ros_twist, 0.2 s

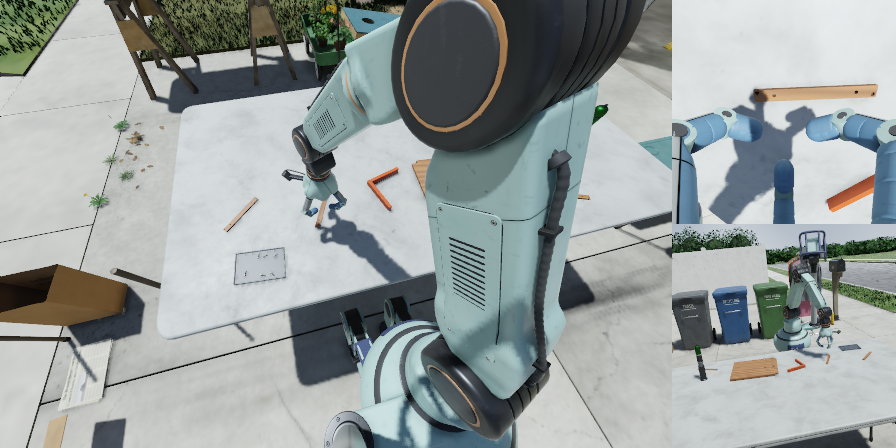R 406 146 78, 0 0 -100, 53 -85 0, 40, tips 0 -28 132, 24 14 132, -24 14 132. Base. Head -14 62. Camera 41 194 650, 46 -11 -88, -24 -97 0

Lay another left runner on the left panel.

twist: {linear: {x: -0.064, y: 0.063, z: -0.135}, angular: {x: 0.04, y: -0.01, z: 1.31}}
gripper: {position: 0.011}
thumb: {thumb_x: 0.000, thumb_y: 0.051, thumb_z: -0.026}
index: {index_x: -0.062, index_y: -0.035, index_z: -0.042}
middle: {middle_x: 0.060, middle_y: -0.035, middle_z: -0.044}
cmd_vel: {linear: {x: 0.000, y: 0.000}, angular: {z: 0.00}}
head: {pan: 0.00, tilt: 0.00}
